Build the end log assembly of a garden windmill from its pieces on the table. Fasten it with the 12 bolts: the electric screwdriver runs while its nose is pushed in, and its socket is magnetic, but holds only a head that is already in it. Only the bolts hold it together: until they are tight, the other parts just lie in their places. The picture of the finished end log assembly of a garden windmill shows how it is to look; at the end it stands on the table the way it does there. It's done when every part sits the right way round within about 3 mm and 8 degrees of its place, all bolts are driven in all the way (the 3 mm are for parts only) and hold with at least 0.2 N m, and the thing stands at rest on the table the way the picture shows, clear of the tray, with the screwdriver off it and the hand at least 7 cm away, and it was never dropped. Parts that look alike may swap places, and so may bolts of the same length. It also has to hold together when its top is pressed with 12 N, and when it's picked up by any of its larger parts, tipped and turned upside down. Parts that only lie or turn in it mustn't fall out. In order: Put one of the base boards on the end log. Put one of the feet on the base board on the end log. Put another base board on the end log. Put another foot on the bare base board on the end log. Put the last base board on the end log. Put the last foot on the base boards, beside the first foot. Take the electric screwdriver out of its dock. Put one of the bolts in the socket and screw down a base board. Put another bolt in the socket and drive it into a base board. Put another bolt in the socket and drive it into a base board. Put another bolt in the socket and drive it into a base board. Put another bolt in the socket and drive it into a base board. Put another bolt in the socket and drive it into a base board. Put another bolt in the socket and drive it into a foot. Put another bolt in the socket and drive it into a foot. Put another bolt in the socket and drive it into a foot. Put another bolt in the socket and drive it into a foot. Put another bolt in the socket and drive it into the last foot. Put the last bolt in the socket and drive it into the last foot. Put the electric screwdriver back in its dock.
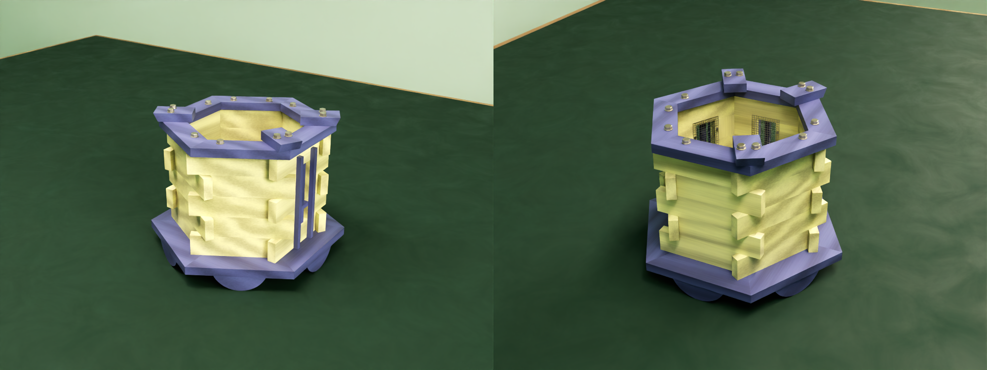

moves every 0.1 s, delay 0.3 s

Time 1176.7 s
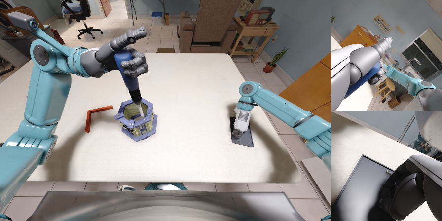C555 R590632308514599493455500411000t518540606i519553608m507544566e615572271 L488534293563499423423497437000t566406580i521454580m505455579e403583275 E500555

R495485502495509496500e500490508 L532472512
R492486503493514493500m500501498e497487513 L536474514
R489488503491519490500e494486516 L539478515
R488489504489524489500e492485517 L539485514
R488489504487526489500m500500499 L537492513500499500500
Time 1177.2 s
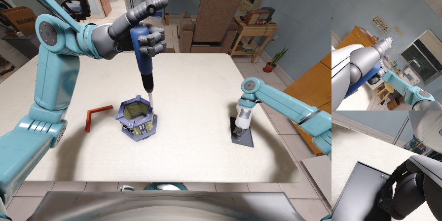C555 R590626308517598488449499414000t518540606i519552608m507544564e616568273 L499523297563499422422497437000t566406580i521454580m505455579e411576287 E500555

R488490504486526489500e490496513 L530496511
R488491504485526490500 L521498508
R489490505484526492500 L511499505
R490490505484526494500
R490491504483526495500
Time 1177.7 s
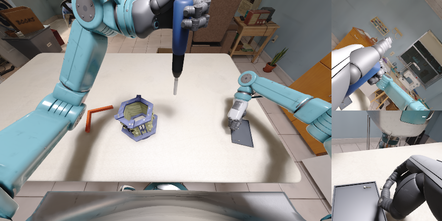C555 R584620309525588459418497443000t518540606i519552608m507545563e611563281 L518516304563499422422497437000t566406580i521454580m505455579e426569297 E500555

R491491503483526497500
R491492503482526499500 L500500500
R492492503482526501500
R491492503483526502500
R492492502483526503500
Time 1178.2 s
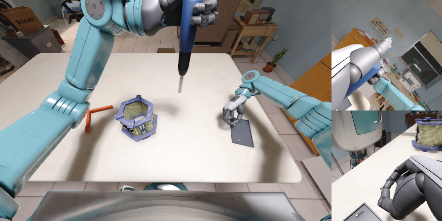C555 R577614310502566425400496494000t518540606i519552608m507545563e607565284 L521516305563499423423497437000t566406580i521454580m505455579e428568297 E500555

R492492501483526506500
R492492500484527508500
R492492499484527509500
R492492499485526510500
R491492499486526512500e516514459
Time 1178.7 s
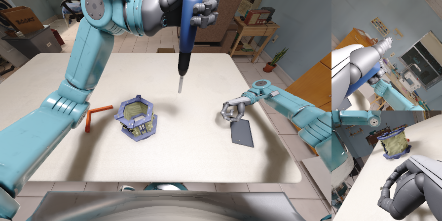C555 R571609311465541416407496537000t518540606i519552608m507545563e611569278 L521516305563499423423497437000t566406580i521454580m505455579e428568297 E500555

R490492499488527513500e513519453
R489491498489527514500e510518451
R487490498490526514500e506517450
R483487498492524514500e501518454
R479485499494520512500e495519460
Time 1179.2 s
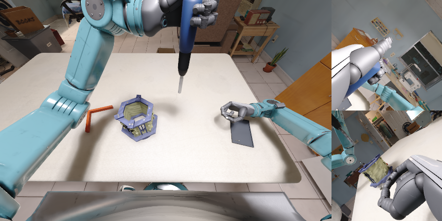C555 R564603311420506441440496580000t518540606i519552608m507545563e622577253 L521516305563499423423497437000t566406580i521454580m505455579e428568297 E500555

R471484501496514509500e487522470
R462485503497509506500e480526482
R455488505499505503500e474528492
R451492506e470529500
R449495506e467527506
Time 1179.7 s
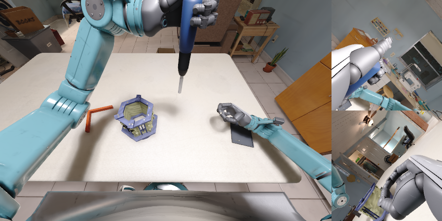C555 R551594312406483472472498596000t518540606i519552608m507545563e617588235 L521516305563499423423497437000t566406580i521454580m505455579e428568297 E500555

R447498507
R449499507
R454499505i500498498m500500501
R464500504m500499502
R476501502
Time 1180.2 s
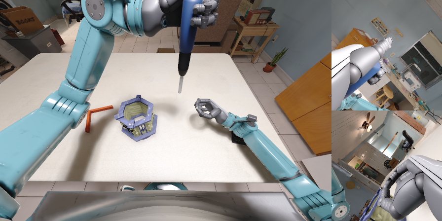C555 R527591315405481475475498597000t518540606i519552608m507545563e604599237 L521516305563499423423497437000t566406580i521454580m505455579e428568297 E500555

R487501501
R495501500m500500501
Rt500502499
hold
R500500500
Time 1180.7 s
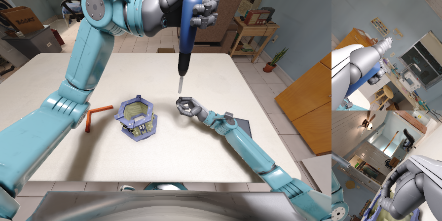C555 R511591317405481475475498597000t518541606i519552607m507544564e597603243 L521516305563499423423497437000t566406580i521454580m505455579e428568297 E500555

hold
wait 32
L500501500
L500505500
L500512500
L500520500
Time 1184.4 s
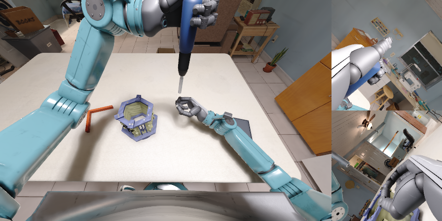C555 R511591317405481475475498597000t518541606i519552607m507544565e597603243 L521516305563499423423497437000t566406580i521454580m505455579e428568297 E500555

L501525499501499501500
Ri500498499 L500524499
L500520499
L500514500
Rt501502498 L500508500
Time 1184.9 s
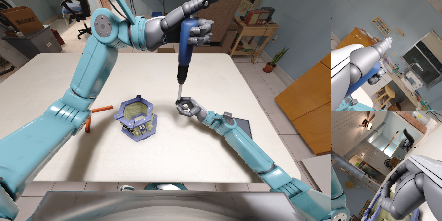C555 R511591317405481475475498597000t518541606i519552607m507544565e597603243 L521527305564499423423497436000t566406580i521454580m505455579e427575293 E500555

Rt501503498i501497499 L499503500
hold
hold
Rt500504498i500497498m500500499
hold
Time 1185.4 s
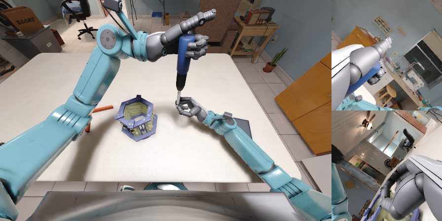C555 R511591317405481475475498597000t518541606i519552608m507544565e597603243 L521531305564499423423497436000t566406580i521454580m505455579e426577292 E500555

hold
hold
Ri501496498
Rm500501499
hold
hold
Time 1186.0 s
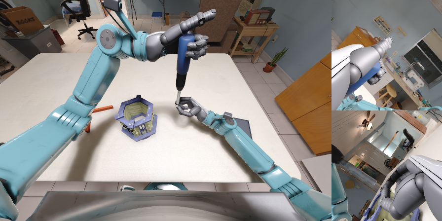C555 R511591317405481475475498597000t518541606i519552608m507544564e597603243 L521531305564499423423497436000t566406580i521454580m505455579e426577292 E500555

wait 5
Rt501504498
hold
hold
hold
hold
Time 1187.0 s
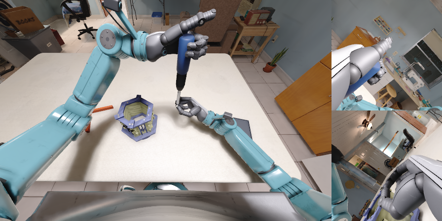C555 R511591317405481475475498597000t518541606i519552608m507545563e597603243 L521531305564499423423497436000t566406580i521454580m505455579e426577292 E500555

hold
hold
hold
hold
hold
hold
R501499500
R501498501
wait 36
R501498500
R501495499
R500494499
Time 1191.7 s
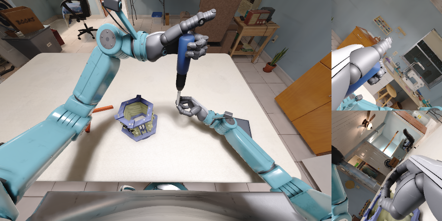C555 R511591318405481475475498597000t518541606i519552608m507545563e597603243 L521531305564499423423497436000t566406580i521454580m505455579e426577292 E500555

R500494500
R500495500
hold
R500498500
Rt502503499
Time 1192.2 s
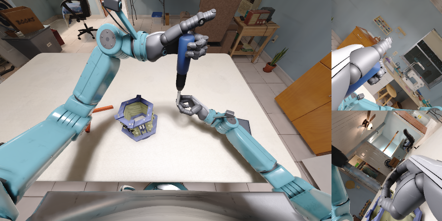C555 R511588318405481475475498597000t518541606i519552608m507545563e598602244 L521531305564499423423497436000t566406580i521454580m505455579e426577292 E500555

R499499500
R499499499
Rt500503499i500497498m500499501
hold
R501499500
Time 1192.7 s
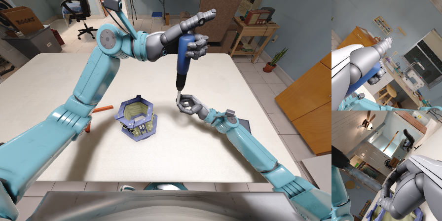C555 R511587318405481475475498597000t519540606i520551608m507545563e598602244 L521531305564499423423497436000t566406580i521454580m505455579e426577292 E500555

hold
R501499500t501503498m500500501
R500499500
hold
hold
R499501500t500504498m500501499
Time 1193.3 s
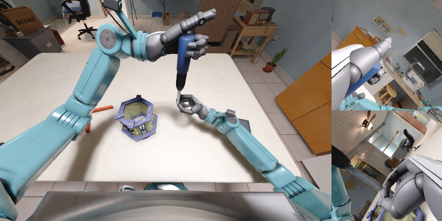C555 R511587317405481475475498597000t519541606i519552608m507544564e599602244 L521531305564499423423497436000t566406580i521454580m505455579e426577292 E500555

R499503500
Rm500501498
hold
hold
hold
hold
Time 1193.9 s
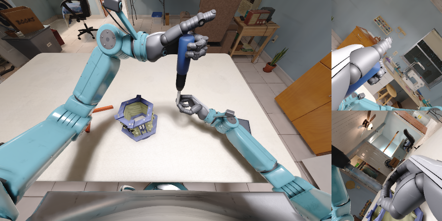C555 R511588318405481475475498597000t519541607i519552608m507545564e598602244 L521531305564499423423497436000t566406580i521454580m505455579e426577292 E500555

hold
hold
hold
Ri501497498
hold
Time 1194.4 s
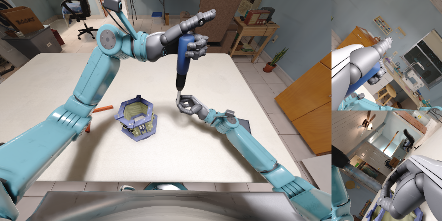C555 R511588318405481475475498597000t519541607i519551607m507545563e598602244 L521531305564499423423497436000t566406580i521454580m505455579e426577292 E500555

hold
hold
hold
hold
hold
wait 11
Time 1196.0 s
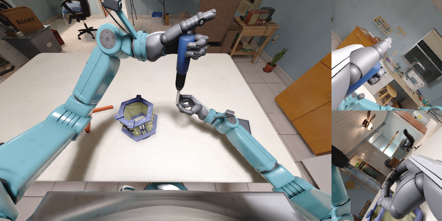C555 R511588318405481475475498597000t519541606i520551607m507545563e598602244 L521531305564500423423497436000t566406580i521454580m505456579e426577292 E500555

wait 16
R500501500t499503498i500497499m500499501
Rt499500499i499501500m500499505
Rt499496500i499506501m499497508
Rt499495500i499507501m499499507
hold
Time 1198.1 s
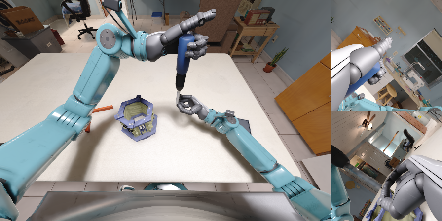C555 R511588318405481475475498597000t519541606i520551607m507545563e598602244 L521531305564500423423497436000t566406580i521454580m505456579e426577292 E500555

Rm500500502
Rm500500502
Rm500500502
Rt500497500i499503499m500500502
Rm500500502
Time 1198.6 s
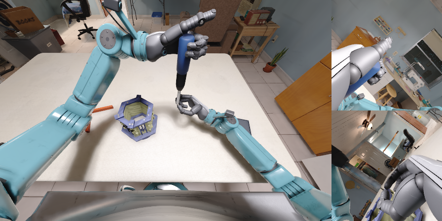C555 R511588318405481475475498597000t517536606i519558608m506543571e598602244 L521531305564499423423497436000t566406580i521454580m505456579e426577292 E500555

hold
Ri500501500
R501500500
R502502500 L500497499
R503504501 L497495501
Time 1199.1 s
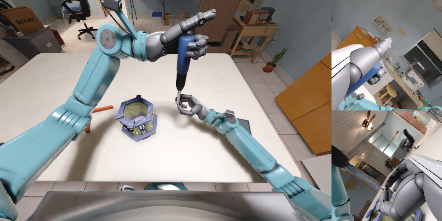C555 R511588318405481475475498597003t517534606i518561607m506543574e598602244 L521531305564499423423497436000t566406580i521454580m505456579e426577292 E500555

R505506501500499500500 L491493503
R510507500501496498500t501501500i500499500 L482495508
R514506500502492494500t501503499i501497499m500501498 L473498512
R519504499504487491500t501504498i501496498m500500497e520483521 L464502517
R522501497506481488500t500504498m500500497 L456505520
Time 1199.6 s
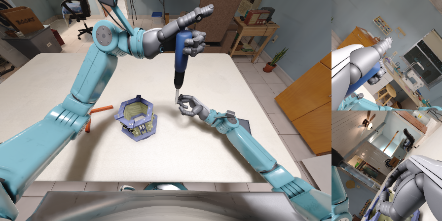C555 R513590318405482473473497596003t517533606i518560607m506543574e598602244 L517529307564499423423497436000t566406580i521454580m505456579e424576292 E500555

R525499497508478486500t499499501i499501501m500500502 L452507521
R526498496510476485500m500500502 L450506521
R527497494511475486500t500497502 L453507519
R526496494512475487500m500500501 L460508516
R526497494514475488500 L469509512500502501500
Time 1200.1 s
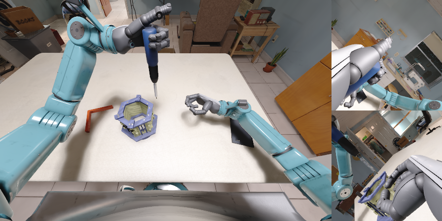C555 R526592315419507442442496581000t517536606i518559607m506543573e607591258 L494531317565499424424497435000t566406580i521455580m505456579e414576288 E500555

R525497493515475489500 L478509509
R523498493516475491500 L488508505
R522498494517475493500 L496506501501500500500
R522501493517475494500 L500503500
R521505493517475495500e498482517
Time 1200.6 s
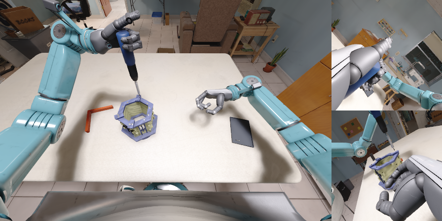C555 R541592311455539419412495546002t518534607i518559608m506543574e607580272 L479536323563499423423496437000t566406580i521455580m505456579e409575286 E500555

R520509492518475497500e503478514
R519513491518475499500e507477510
R518516490518475501500e509478506
R518518491518475503500e508483503
R518519492518475504500e508486501
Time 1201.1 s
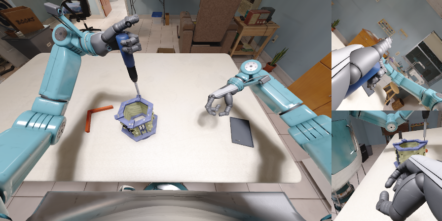C555 R553595308492564424400494506002t518534607i518559608m506543574e606573279 L479537323564499423423497436000t566405580i521455580m505456579e409576286 E500555

R517519492517476506500
R518519492516476507500e510491495
R519519491515475509500
R521519491515475510500
R521519491514476512500
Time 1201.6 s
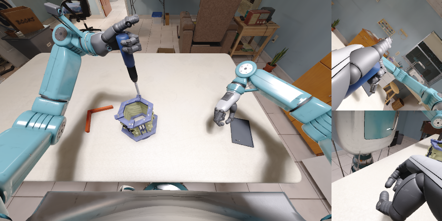C555 R564607304516587453411492455002t518534607i518559608m506543574e612564280 L479537323564499423423497437000t566405580i521455580m505456579e409576286 E500555

R521519491513476513500
R521520491511476514500e512498485
R521520492509476514500
R521520494508477514500
R519519495507480513500
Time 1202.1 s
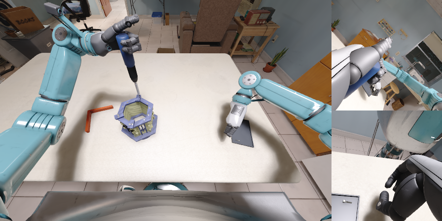C555 R574617301511597480438491422002t518534607i518559608m506543574e617564274 L479537323564499423423497436000t566405580i521455580m505456579e409576286 E500555

R515517496505484511500
R510513497503489507500
R505510498501494503500
R502505500501498501500
R500502500
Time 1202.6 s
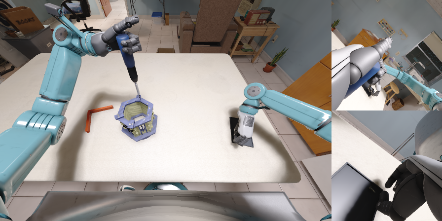C555 R583627298493599493472491404002t518534607i518559608m506543574e622564268 L479538323564499423423497436000t566405580i521455580m505456579e409576286 E500555

hold
R500500500
hold
hold
hold
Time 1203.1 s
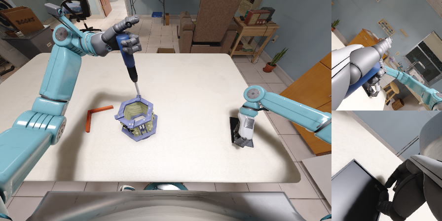C555 R584629298491599494475492404002t518534607i518559608m506543574e622565267 L479538323564499423423497436000t566405580i521455580m505456579e409576286 E500555

hold
hold
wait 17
L499500500
L498501500
L499502500
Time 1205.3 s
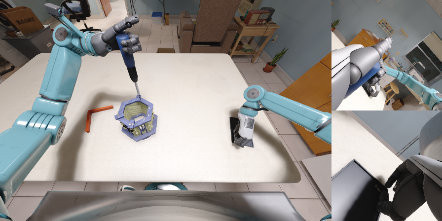C555 R584629298491599494475492404002t518534607i518559608m506543574e622565267 L479538323564499423423497436000t566405580i521455580m505456579e409576286 E500555

L500502500
L500502500
L500502499
L500502499
L500503500
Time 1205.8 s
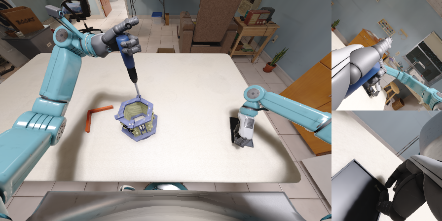C555 R584629298491599494475492404002t518534607i518559608m506543574e622565267 L478539323564499423423497436000t566405580i521455580m505456579e409576286 E500555

L500503500
L500503500
L500503499
L500503499
hold
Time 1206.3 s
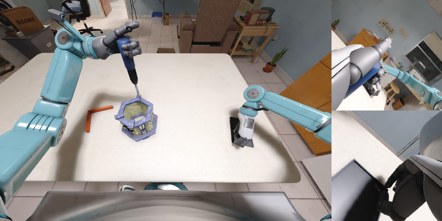C555 R584629298491599494475492404002t518534607i518559608m506543574e622565267 L478540323564499423423497436000t566405580i521455580m505456579e409577285 E500555

L500499500
hold
hold
hold
hold
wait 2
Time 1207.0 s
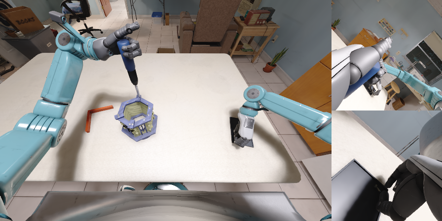C555 R584629298491599494475492404002t518534607i518559608m506543574e622565267 L478541323564499423423497436000t566405580i521455580m505456579e409577285 E500555

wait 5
L500500500i500500497m500500497
L500502500
L500505500i501500495m500500495
L500507500
L500507500
L500506500
L501506501i500500495
L501507501
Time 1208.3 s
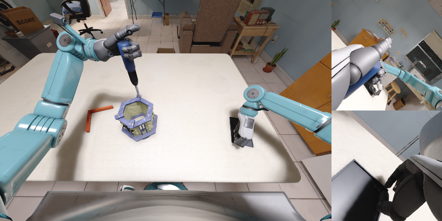C555 R584629298491599494475492404002t518534607i518559608m506543574e622565267 L478542323564500423423498436000t566406580i522455580m505456579e409578285 E500555

L500507501
L500508501
hold
hold
L500508501
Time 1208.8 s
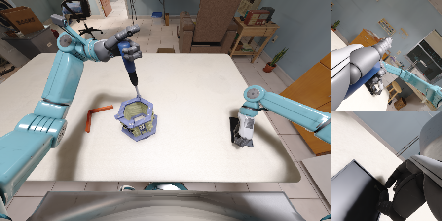C555 R584629298491599494475492404002t518534607i518559608m506543574e622565267 L478543323564501423423498436000t567406580i522455580m505456579e409578285 E500555

hold
hold
hold
L500508502
hold
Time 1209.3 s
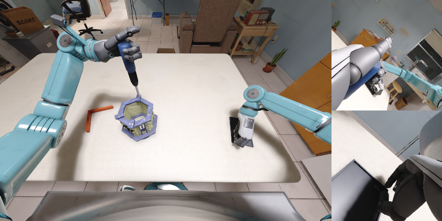C555 R584629298491599494475492404002t518534607i518559608m506543574e622565267 L478543323564502423423498436000t567406580i522455580m505456579e409578285 E500555

L500508501
hold
hold
L500508502
hold
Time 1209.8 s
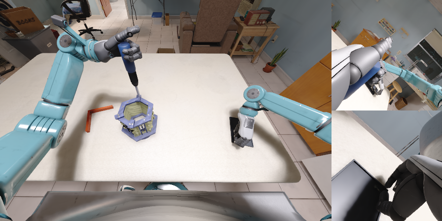C555 R584629298491599494475492404002t518534607i518559608m506543574e622565267 L478543323564502423423498436000t567406580i522455580m505456579e409578285 E500555

hold
L500508501
hold
L500509502
hold
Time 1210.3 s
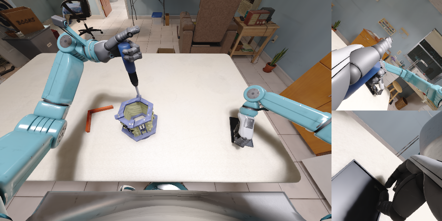C555 R584629298491599494475492404002t518534607i518559608m506543574e622565267 L478544323564502423423498436000t567406580i522455580m505456579e409578285 E500555

hold
hold
hold
hold
hold
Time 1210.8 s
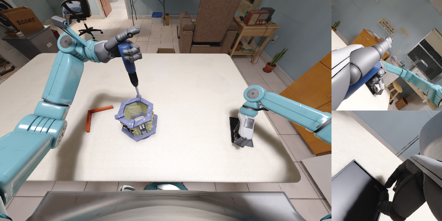C555 R584629298491599494475492404002t518534607i518559608m506543574e622565267 L478544323564502423423498436000t567406580i522455580m505456579e409578285 E500555

L500508501
hold
hold
L500508502
L500509502
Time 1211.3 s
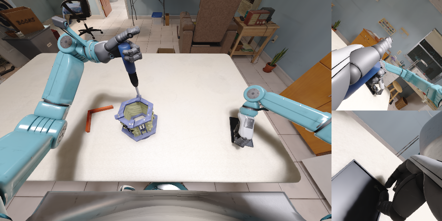C555 R584629298491599494475492404002t518534607i518559608m506543574e622565267 L478544323564502423423498436000t567406580i522455580m505456579e409578285 E500555

hold
hold
hold
hold
hold
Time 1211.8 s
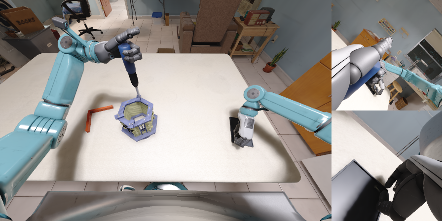C555 R584629298491599494475492404002t518534607i518559608m506543574e622565267 L478544323564502423423498436000t567406580i522455580m505456579e409578285 E500555

hold
Li500501495m500500494
L501509501
hold
hold
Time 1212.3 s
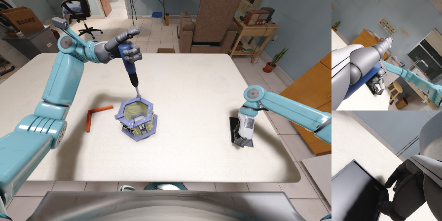C555 R584629298491599494475492404002t518534607i518559608m506543574e622565267 L478544323564503423423498436000t567406580i522455580m505456579e409578285 E500555

L500508502
hold
hold
L500509501
hold
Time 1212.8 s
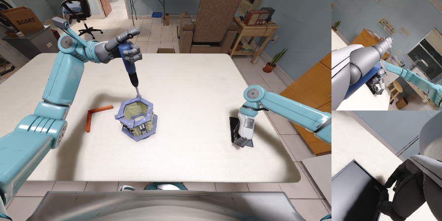C555 R584629298491599494475492404002t518534607i518559608m506543574e622565267 L478544323564503423423498436000t567406580i522455579m505456579e409578285 E500555

hold
hold
hold
hold
hold
